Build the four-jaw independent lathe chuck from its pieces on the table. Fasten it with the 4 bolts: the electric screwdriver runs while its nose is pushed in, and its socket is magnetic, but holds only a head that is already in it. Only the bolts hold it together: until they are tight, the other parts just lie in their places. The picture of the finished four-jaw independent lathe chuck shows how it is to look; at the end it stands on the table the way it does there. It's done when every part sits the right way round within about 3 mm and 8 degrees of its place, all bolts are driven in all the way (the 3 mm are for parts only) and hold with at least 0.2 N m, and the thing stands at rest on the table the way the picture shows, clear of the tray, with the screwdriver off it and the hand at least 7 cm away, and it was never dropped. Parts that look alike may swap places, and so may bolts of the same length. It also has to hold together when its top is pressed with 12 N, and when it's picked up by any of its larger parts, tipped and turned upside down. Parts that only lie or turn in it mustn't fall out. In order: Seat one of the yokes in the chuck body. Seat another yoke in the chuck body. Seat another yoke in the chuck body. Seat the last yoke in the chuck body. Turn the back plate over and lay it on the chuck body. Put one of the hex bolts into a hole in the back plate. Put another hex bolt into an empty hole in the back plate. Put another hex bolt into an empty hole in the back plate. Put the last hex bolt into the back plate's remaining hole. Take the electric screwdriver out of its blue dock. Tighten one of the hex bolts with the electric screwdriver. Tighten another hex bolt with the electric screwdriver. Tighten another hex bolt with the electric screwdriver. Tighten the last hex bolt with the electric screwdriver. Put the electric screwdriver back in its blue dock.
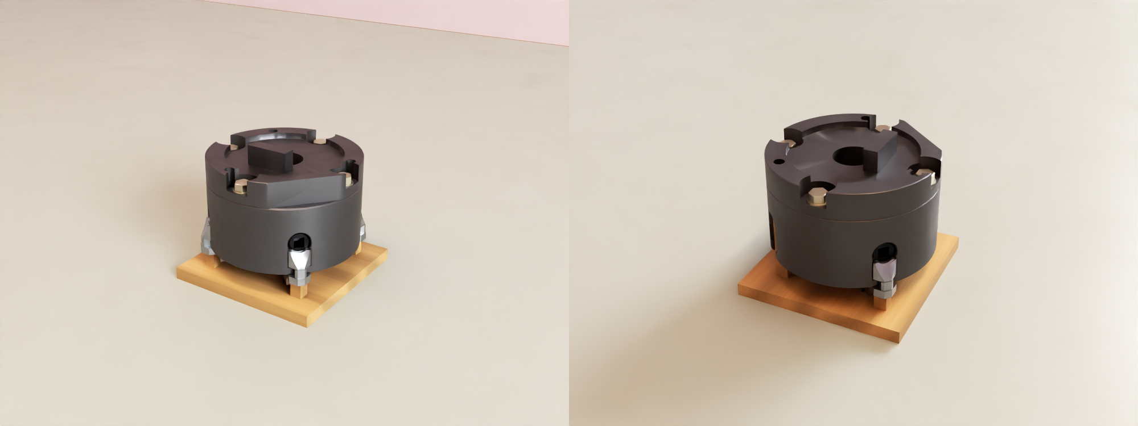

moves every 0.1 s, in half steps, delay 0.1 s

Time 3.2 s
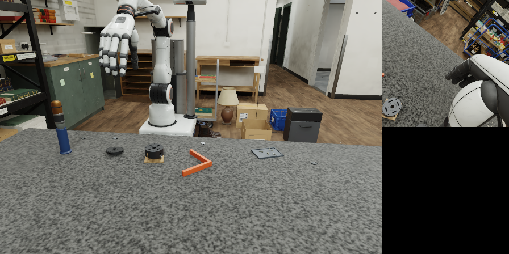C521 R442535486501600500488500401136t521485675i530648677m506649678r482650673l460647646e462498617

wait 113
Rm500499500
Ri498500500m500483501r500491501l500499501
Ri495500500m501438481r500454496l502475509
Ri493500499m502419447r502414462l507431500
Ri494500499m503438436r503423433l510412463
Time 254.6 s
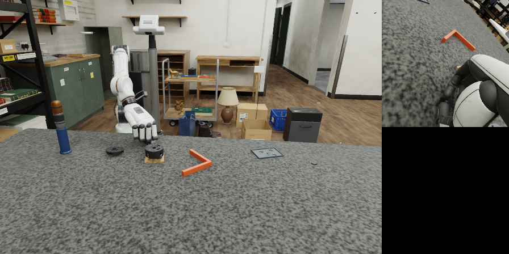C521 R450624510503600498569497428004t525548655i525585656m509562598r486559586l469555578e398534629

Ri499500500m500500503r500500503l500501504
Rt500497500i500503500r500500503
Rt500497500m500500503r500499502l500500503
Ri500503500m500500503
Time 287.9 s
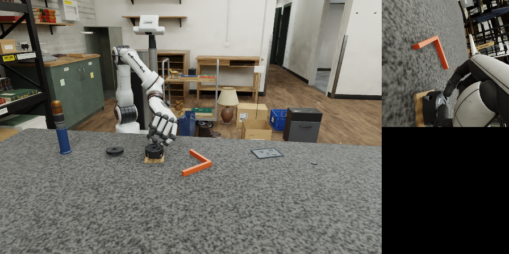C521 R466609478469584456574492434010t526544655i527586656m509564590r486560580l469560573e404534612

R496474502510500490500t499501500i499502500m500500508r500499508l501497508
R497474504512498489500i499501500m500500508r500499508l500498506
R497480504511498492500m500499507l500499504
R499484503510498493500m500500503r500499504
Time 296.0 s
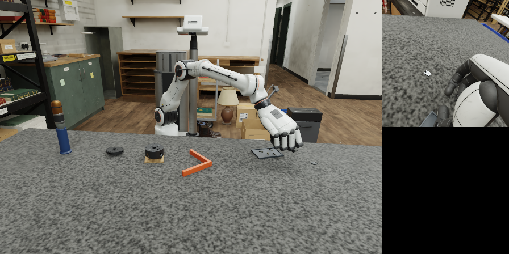C521 R601613476523596513549500413012t525543655i525591657m509562605r486557593l470556584e498549574

B500522500
B500510500
hold
hold
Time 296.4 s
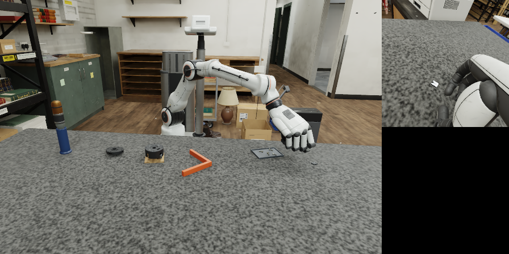C521 R606613475523597513549500413012t525543655i525590657m509562605r486557593l470556584e504549574

hold
hold
hold
hold
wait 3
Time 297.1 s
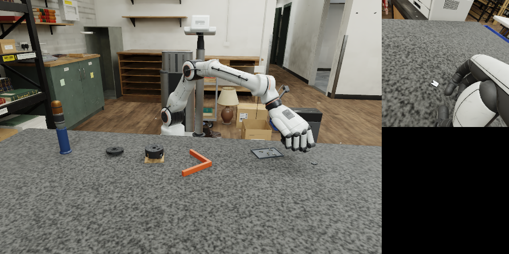C521 R606613475523596513549500413012t525543655i525590657m509562605r486557593l470556584e504549574

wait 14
R501500497501502497500
R502502492502502495500
R509506486503504489500
R516510480503506485500
R522516473505510479500
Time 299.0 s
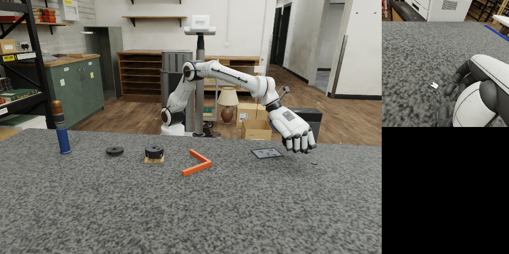C521 R608614473528595514547499411012t525543655i525590657m509562605r486557593l470556584e505550572

R525520466506512477500
R523522467506510477500
R519516472505508479500
R514510479503508485500
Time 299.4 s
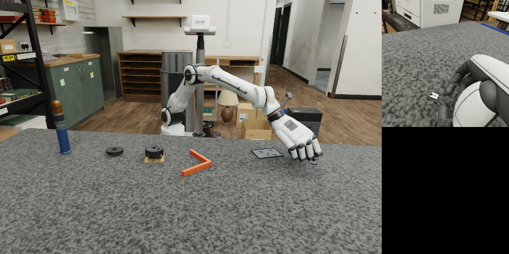C521 R615618466543589516540497408012t525543655i525591657m509562605r486557593l470556584e507554566

R509506486502506490500
R504502495499504494500
hold
hold
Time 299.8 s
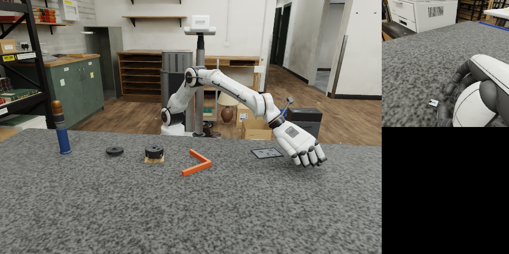C521 R617620463550585516537496407012t525543655i525591657m509562605r486557593l470556584e507555565

hold
hold
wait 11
R500498504
R503500505
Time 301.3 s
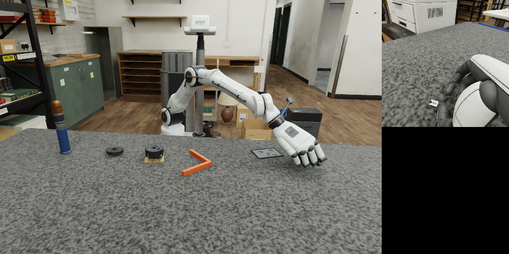C521 R617620464550585515536496407012t525543655i525591657m509562605r486557593l470556584e507555566

R506500506
R506502506
R506502506
R505502504
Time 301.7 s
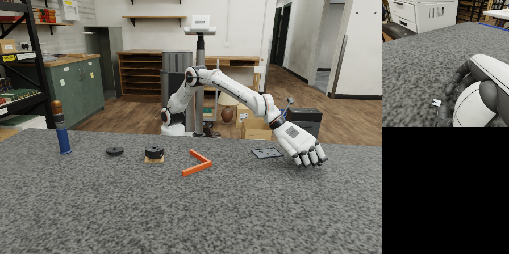C521 R618621464550585515536496407012t525543655i525590657m509562605r486557593l470556584e508555566

R506502503
R507504505
R506504506
R506504506500498500500
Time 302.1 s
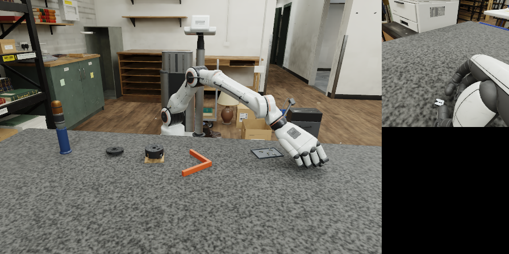C521 R620622465550585516536496407012t525543655i525590657m509562605r486557593l470556584e509556566

R505504504
R505504504
R502504504
R501502502
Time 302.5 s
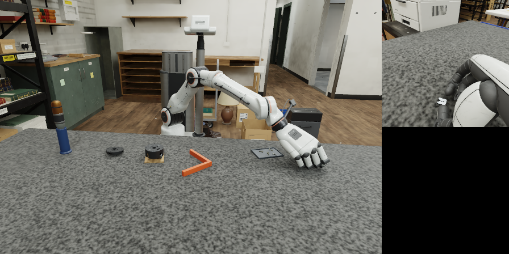C521 R621623466549585516537496407012t525543655i525590657m509562605r486557593l470556584e509556565

R499502503
R499502503
R499502503
R499504503i499500500
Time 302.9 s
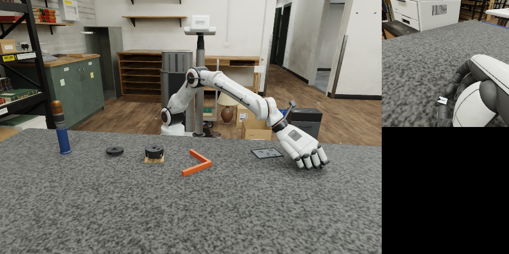C521 R621624466549585516537496407012t525543654i525590657m509562605r486557593l470556584e509556565

R498498501
Rt499499501
hold
hold
R499498503
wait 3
Rt499502500i500497500
R501498502t500505500i501495500
R503498501499502498500i501495500
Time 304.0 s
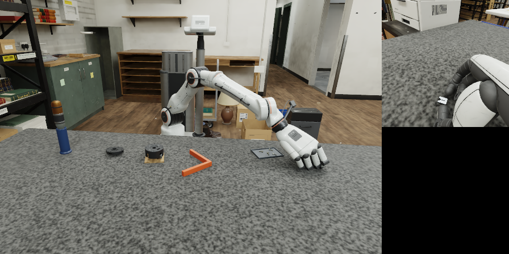C521 R621624466549585516537496407009t524545654i525588657m509562605r486557593l470556584e510556565

Ri501495500
Rt499502500i500495500
Rt499502500i500495500
Rt499503500i500495500
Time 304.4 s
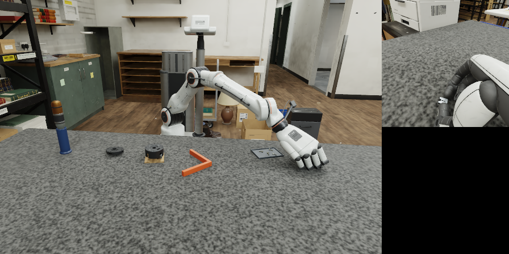C521 R622624466550585516536496407002t525549654i526582657m509562605r486557593l470556584e510556566

Rt500503500i501495500
Rt500504500i501494500
Rt500499500i500499499
Rt500502499i500497498m500500499r500500499
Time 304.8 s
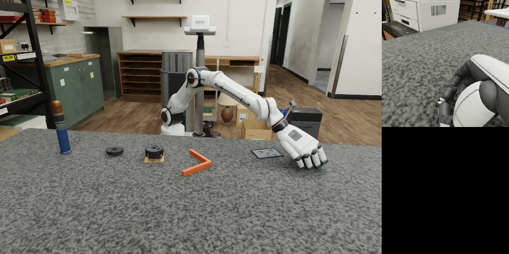C521 R622624466550585515536495407000t524550655i526579658m509562605r486557593l470556584e510556566

R501498502t501504497i501495496m500500495r500500496l500500497
Rt500506497i501494496l501500496
R501494502i501494497m500500495r500500496
R498488501t500507498i501493497m500500496r500500496l501501496
